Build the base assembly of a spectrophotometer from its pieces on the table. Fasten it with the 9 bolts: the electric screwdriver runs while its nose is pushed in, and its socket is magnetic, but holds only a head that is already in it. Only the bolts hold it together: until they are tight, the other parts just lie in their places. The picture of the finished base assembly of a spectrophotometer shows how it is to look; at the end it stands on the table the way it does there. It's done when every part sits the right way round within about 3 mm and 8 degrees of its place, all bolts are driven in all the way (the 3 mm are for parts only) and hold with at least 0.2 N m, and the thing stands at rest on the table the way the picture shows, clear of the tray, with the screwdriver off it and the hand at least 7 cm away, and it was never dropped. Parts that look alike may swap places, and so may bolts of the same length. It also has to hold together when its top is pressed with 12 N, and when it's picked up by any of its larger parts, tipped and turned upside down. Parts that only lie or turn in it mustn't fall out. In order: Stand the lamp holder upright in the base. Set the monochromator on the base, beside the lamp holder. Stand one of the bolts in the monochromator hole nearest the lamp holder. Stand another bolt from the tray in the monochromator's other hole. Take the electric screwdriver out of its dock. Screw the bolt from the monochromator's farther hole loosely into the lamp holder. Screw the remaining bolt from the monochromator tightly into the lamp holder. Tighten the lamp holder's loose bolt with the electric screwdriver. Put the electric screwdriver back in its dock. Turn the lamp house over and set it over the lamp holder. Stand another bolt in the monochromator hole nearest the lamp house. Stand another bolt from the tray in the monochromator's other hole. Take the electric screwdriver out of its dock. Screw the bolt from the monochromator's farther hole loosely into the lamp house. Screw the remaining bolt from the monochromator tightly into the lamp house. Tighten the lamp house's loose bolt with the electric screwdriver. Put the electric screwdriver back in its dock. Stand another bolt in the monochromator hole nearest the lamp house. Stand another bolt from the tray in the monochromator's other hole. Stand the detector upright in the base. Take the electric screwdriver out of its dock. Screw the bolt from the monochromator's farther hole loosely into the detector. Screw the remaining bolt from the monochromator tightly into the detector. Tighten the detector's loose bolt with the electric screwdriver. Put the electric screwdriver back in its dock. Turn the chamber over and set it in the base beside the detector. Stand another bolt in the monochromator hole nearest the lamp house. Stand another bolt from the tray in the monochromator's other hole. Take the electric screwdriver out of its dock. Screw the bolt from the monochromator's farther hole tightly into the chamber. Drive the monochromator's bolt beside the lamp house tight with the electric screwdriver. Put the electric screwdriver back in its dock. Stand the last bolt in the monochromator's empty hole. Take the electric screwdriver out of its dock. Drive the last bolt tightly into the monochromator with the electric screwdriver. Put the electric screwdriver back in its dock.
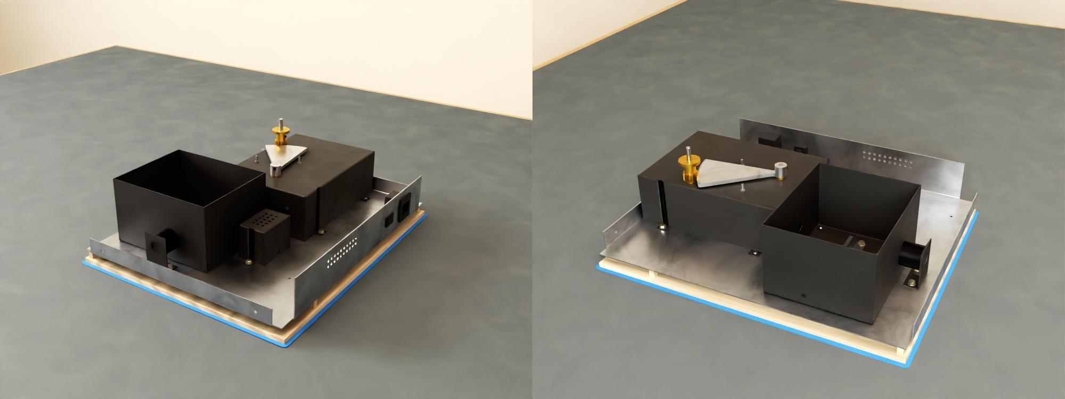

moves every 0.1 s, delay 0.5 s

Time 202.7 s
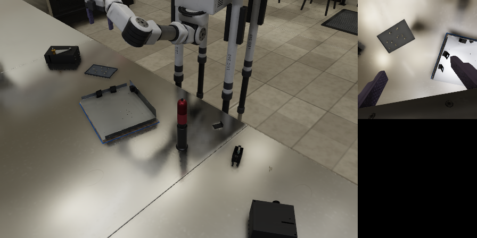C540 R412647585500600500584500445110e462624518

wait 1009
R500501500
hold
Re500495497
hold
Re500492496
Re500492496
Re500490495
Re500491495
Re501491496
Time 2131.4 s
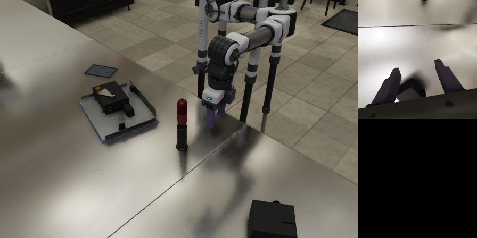C540 R530655425499600501554500584060e586606497

B516540500
B515538500
B514536500
B513533500
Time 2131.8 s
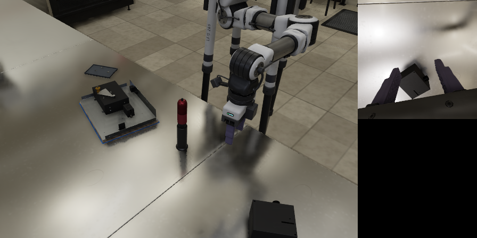C540 R542655408499600501554500584060e598606480

B512530500
B511527501
B509524501
B508520500
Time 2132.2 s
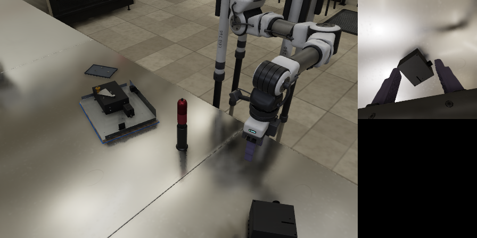C540 R553655393499600501554500584060e609606464

B506516500
B505512500
B503508500
B502504500
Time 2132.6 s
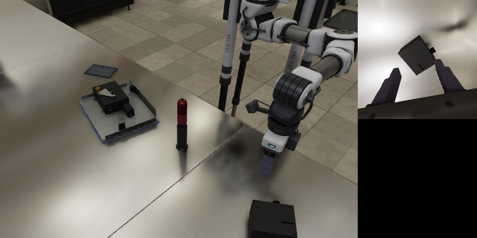C540 R561655382499600501554500584060e617606453

hold
hold
hold
hold
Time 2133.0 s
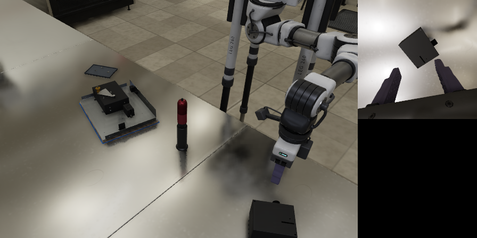C540 R565655376499600501554500584060e622606446

hold
hold
hold
hold
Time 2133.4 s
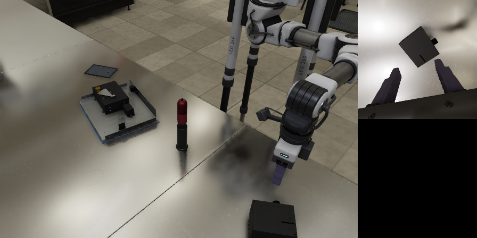C540 R566655375499600501554500584060e623606445

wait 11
R500501500
R501506500501498503500
R502514499502495507540
R505525498503492511540
R507535497504490515540
R509541496505489517540
R509544496506488518534
R509545496507488518500
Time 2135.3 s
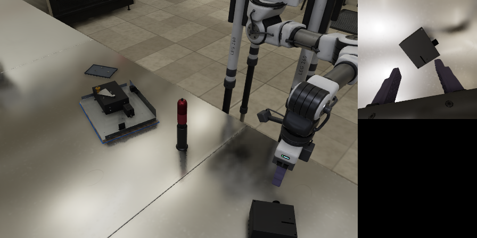C540 R566656375497600501553501585060e623607445

R508545496508489518500
R507542496508491517500
R507536497507493515500
R505526499505495511500
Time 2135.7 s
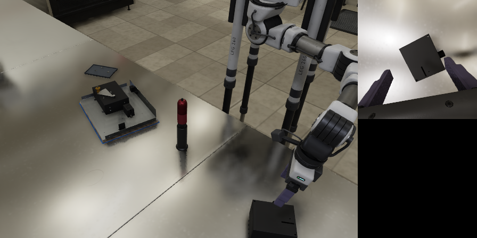C540 R569672374473596505538506592098e630620448

R503516500503496506500
R501507500501498503500
hold
hold
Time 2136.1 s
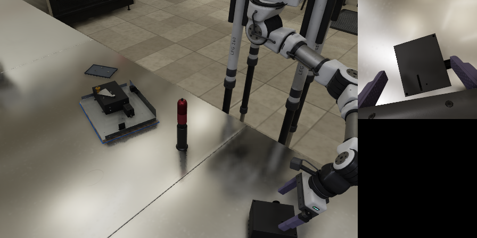C540 R572691372447584510522502598110e633639452

hold
hold
hold
hold
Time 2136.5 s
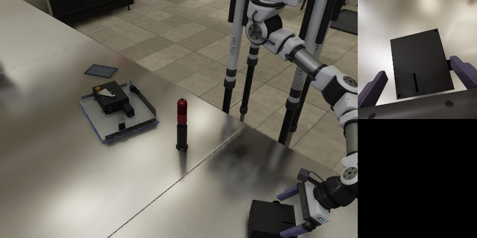C540 R574697372439579510517500598110e632646453

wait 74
R500501500
R500502501
R500502502500500499500
hold
R500501501
hold
hold
hold
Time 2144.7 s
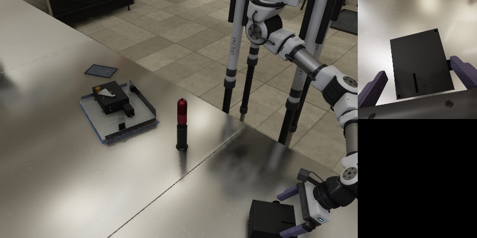C540 R574697372440579510517500598110e632646454

hold
hold
hold
hold
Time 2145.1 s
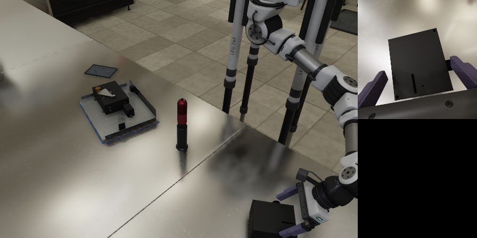C540 R574698373440580510517500598110e633646454

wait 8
R498503501
R496506501
R492510502
R489514502
R487518503
R486519503
R488517502
R491513502
R494507501
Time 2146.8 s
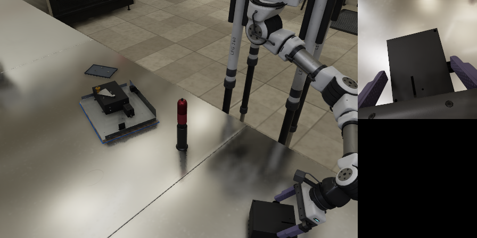C540 R572699373440580510517500598110e632648454

R496505501
R498502500
hold
hold
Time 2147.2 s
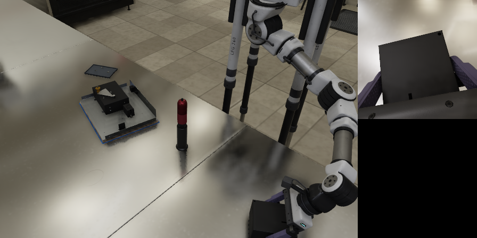C540 R566708374440580511517500598110e629652453

hold
hold
hold
hold
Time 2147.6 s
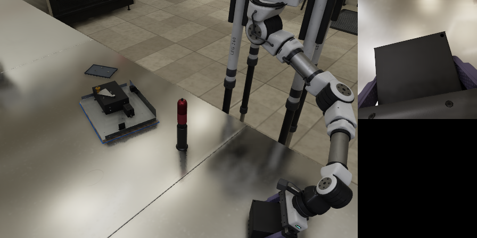C540 R564710375440580510517500598110e629653453

hold
R500500500500500500460
R500500500500500500460
R500500500500500500460
hold
R500500500500500500460
R500500500500500500490
R500500500500500500490
R500500500500500500490
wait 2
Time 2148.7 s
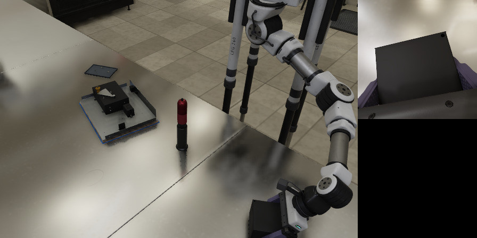C540 R564710375440580510517500598102e629653453

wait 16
R500497500
R500491500e500490500
R500485500
R501485500e499486500
hold
hold
hold
hold
hold
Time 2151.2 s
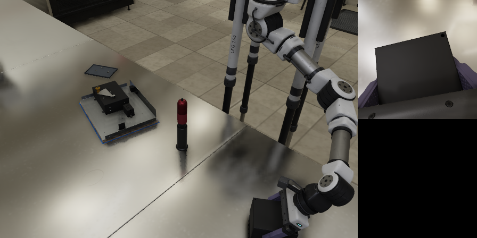C540 R564707374440580510517500598102e629649453

hold
hold
hold
hold
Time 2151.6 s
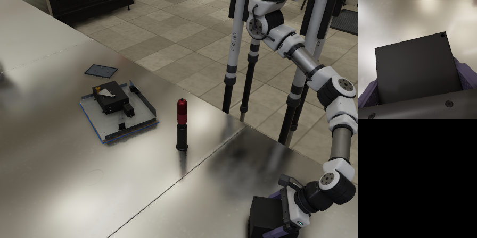C540 R564705375440580510517500598102e629648453

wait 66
R500498501499501498500
R500496502497501496500
R499494503495502493500
R499492504492503489500
R500490504490503485500
R500489505489504484500
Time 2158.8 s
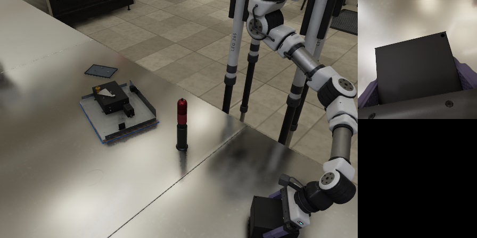C540 R564705375441580510517500598102e629648453

R499489506489505483500
R498492507489505483500
R498494507489506483500
R498496507490506483500
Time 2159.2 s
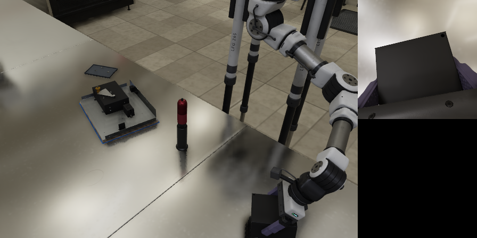C540 R564703376452588504521507597102e632644454

R497497507490506482500
R497498507490506482500
R497499508491506482500
R497500508491506482500
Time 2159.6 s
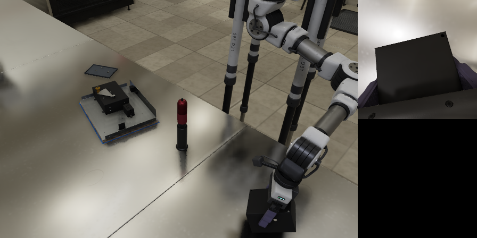C540 R563699378473596493530515594102e635634453

R498501507491505481500
R498502507491505481500
R497504507492505481500
R498505507492505481500e472498487
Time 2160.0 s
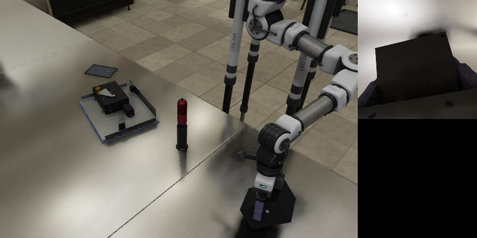C540 R562699382501597477545520587102e632624450

R498507507492504481500
R498509508492503480500
R498509507493503481500
R498510506494503483500
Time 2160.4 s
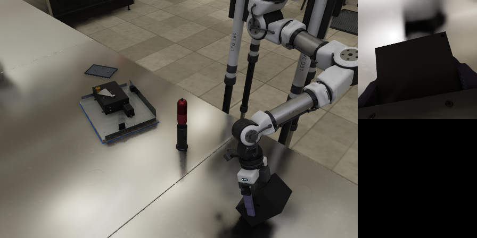C540 R561700385526589464557516581102e624617444

R498508505495502487500
R499505503496501491500
hold
R499500501
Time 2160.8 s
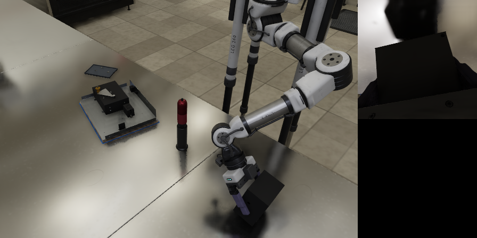C540 R560704388548574452565507576102e611617438

R500499501500500500500
hold
hold
hold
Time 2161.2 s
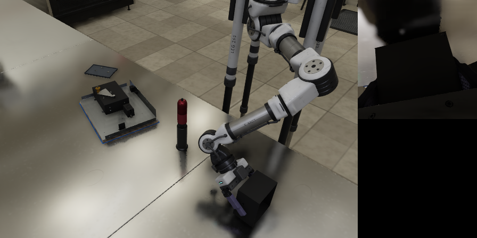C540 R559707389558561446568500573102e599620435

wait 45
R500500500
R500502500
R500505500
R500507500e499509500
R500507500
R500505501
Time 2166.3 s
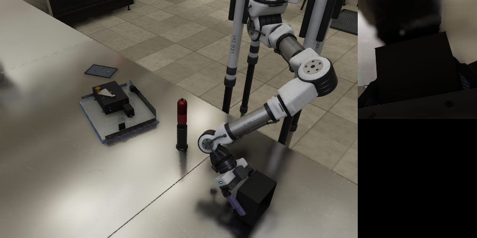C540 R559707390558561446568500573102e599620435

R500499500
hold
hold
hold
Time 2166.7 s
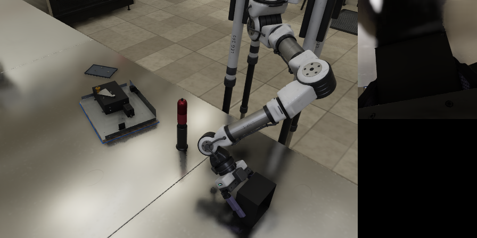C540 R559709389558561446568500574102e599622435

hold
hold
hold
hold
